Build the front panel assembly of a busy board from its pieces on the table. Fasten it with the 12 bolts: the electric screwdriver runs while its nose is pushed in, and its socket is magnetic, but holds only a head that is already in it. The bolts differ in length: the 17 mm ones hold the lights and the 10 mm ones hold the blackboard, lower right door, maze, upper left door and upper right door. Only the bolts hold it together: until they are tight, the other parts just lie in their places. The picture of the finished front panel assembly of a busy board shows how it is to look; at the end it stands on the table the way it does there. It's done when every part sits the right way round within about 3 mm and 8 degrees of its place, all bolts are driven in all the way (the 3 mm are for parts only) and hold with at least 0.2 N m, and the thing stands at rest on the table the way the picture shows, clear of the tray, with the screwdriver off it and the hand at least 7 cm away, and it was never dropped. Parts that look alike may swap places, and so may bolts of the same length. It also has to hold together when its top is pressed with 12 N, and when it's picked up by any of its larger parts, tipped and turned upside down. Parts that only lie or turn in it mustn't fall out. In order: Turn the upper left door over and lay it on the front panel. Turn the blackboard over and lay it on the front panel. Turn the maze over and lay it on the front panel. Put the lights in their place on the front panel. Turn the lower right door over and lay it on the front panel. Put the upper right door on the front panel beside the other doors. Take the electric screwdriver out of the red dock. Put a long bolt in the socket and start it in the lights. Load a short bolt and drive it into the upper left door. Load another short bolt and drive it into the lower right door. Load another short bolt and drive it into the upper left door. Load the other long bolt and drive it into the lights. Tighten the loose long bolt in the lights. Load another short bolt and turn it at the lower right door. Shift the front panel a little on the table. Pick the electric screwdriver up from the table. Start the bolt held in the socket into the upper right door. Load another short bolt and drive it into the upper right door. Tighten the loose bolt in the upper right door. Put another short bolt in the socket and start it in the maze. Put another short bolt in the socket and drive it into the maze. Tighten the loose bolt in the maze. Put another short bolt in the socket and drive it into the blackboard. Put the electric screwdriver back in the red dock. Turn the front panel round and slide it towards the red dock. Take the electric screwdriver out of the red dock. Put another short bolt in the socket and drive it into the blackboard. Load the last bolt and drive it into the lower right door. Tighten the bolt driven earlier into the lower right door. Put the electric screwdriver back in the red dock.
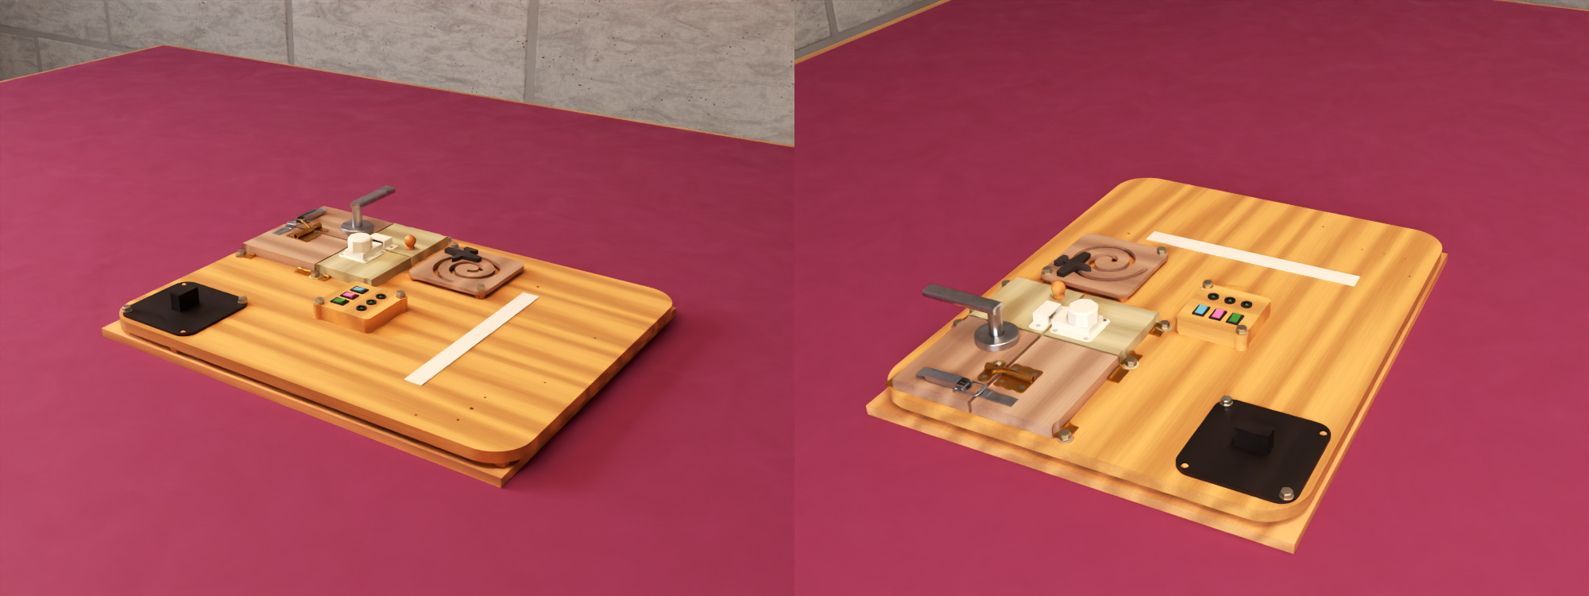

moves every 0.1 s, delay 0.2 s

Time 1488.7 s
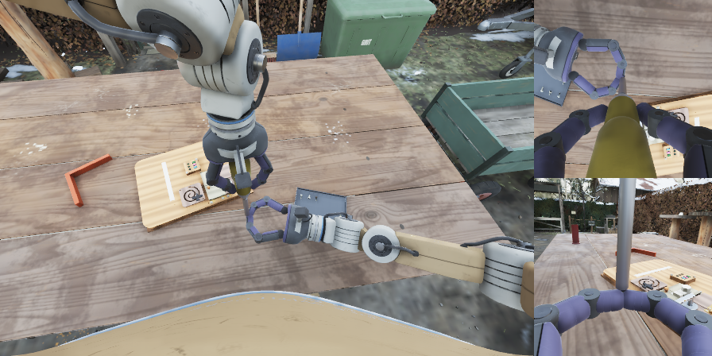C557 R486625303402500520520500598000t500494629i500505630e597595263 L487589303499600496402498479022t500519645i500481646e437500297 E500557

L499499498500518500500e503495497
L499498499500518500500
L500497499500517500500
L499497499500517500500
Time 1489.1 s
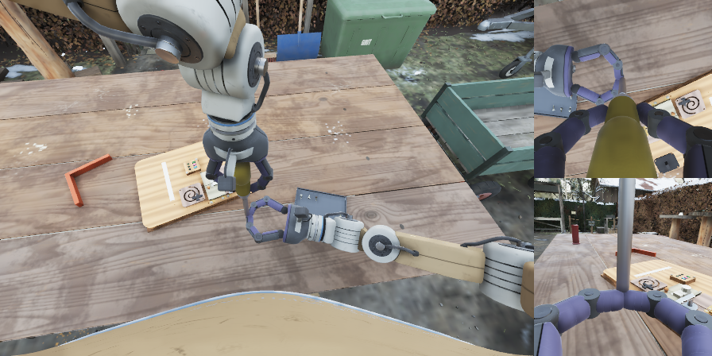C557 R486625303402500520520500598000t500494629i500505630e597595263 L486590303498600497400498506022t500519645i500481646e438499295 E500557

L499498499500518500500
L499498499500518500500
L499498499500517500500
L499498499500517500500
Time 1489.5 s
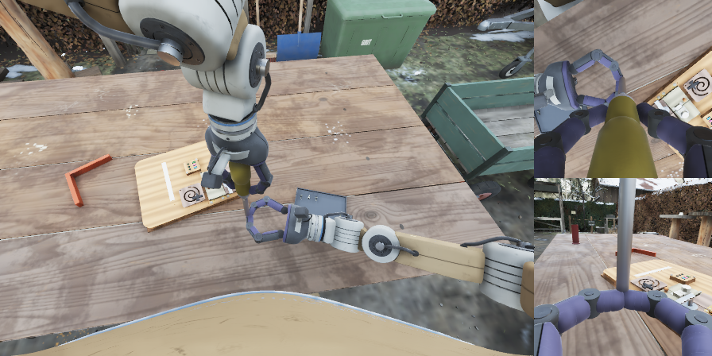C557 R486625303402500520520500598000t500494629i500505631e597595263 L487590303497600498405498532022t500519645i500481646e438497295 E500557

L499498499500517500500
L499497499500518500500
L499497498501518500500e501495496
L499498498501517499500
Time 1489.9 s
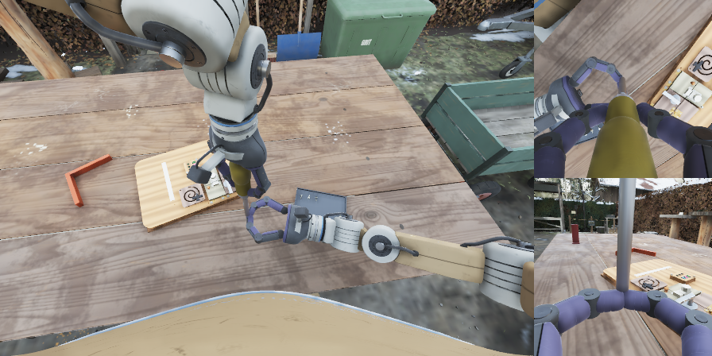C557 R486625303402500520520500598000t500494629i500505631e597595263 L487590303497600498415498553022t500519645i500481646e439496294 E500557

L499498499500517500500
L499497499500514500500
L499498499500500500500
L499498499500488500500
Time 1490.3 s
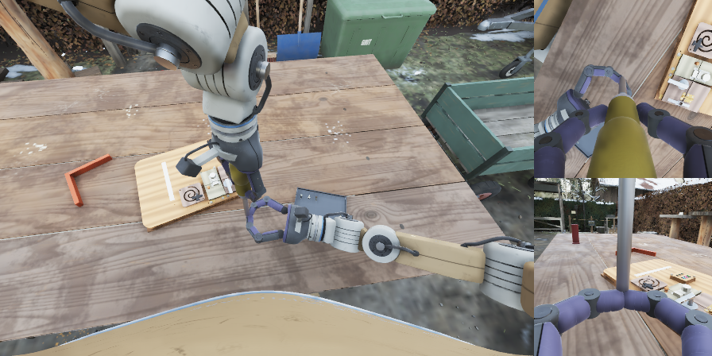C557 R486625303402500520520500598000t500494629i500505631e597595263 L487589303497600499435498576022t500519645i500481646e440495293 E500557

L499498499500482500500e500501501
L500498499500482500500
Ri500496498 L499498499500482500500
L499498499500482500500
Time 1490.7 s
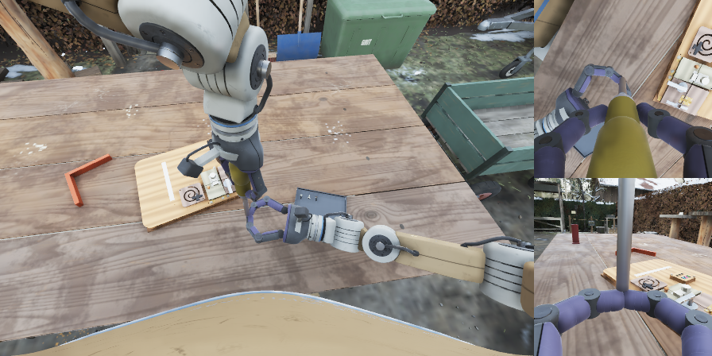C557 R486625303402500520520500598000t500495629i500505631e597595263 L487589303497600499427498568022t500519645i500481646e440495293 E500557

L499498500500482500500
L499498499500482500500
L499498499501483500500
L498498498501482500500
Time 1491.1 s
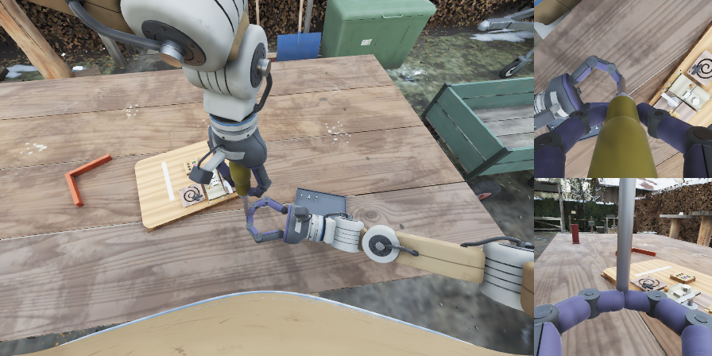C557 R486625303402500520520500598000t500495629i500505631e597595263 L487589303497600498413498549022t500519645i500481646e439497294 E500557

L498498498500482500500
L499498498500482500500
L500498499500482500500
L500498499500482500500e499501501
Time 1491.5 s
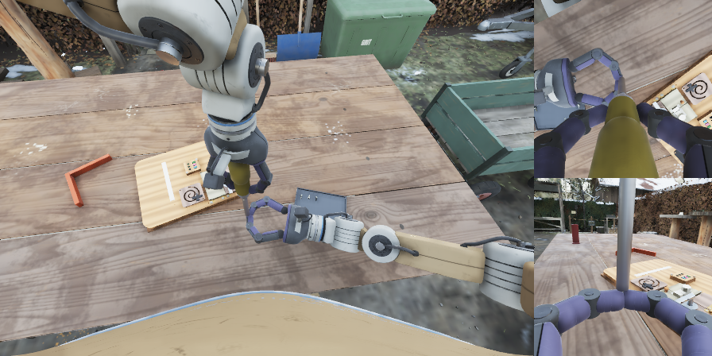C557 R486625303402500520520500598000t500495629i500505631e597595263 L486589303497600498402498521022t500519645i500481646e438498295 E500557

L499498499500483500500
L499498498500483500500
L499498499500482500500
Rt500502500i500495497 L499498499500482500500
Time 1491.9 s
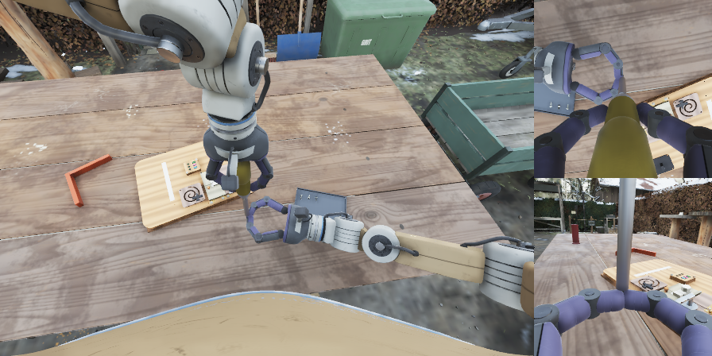C557 R486625303402500520520500598000t500495629i500505631e597595263 L486590303498600497400498495022t500519645i500481646e437499296 E500557

L499498499500482500500
L499498499501485500500
L499498499501492500500
Rt500502499 L499498498500497500500
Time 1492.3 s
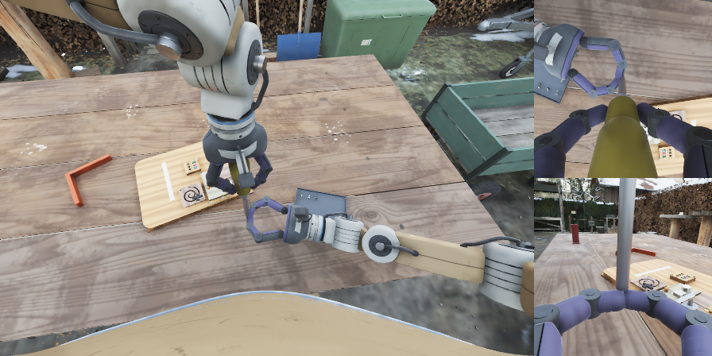C557 R486625303402500520520500598000t500495629i500505631e597595263 L486589303499600496404498471022t500519645i500481646e437501297 E500557

L499497498
hold
L499497499
L499496499
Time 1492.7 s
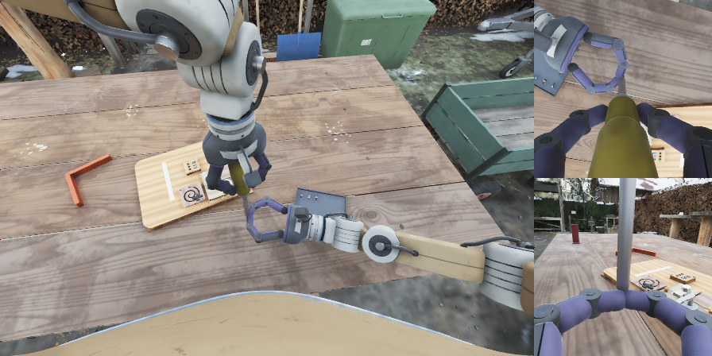C557 R486625303402500520520500598000t500495629i500505631e597595263 L486589303499600497408498461022t500519645i500481646e436501297 E500557

hold
hold
hold
hold
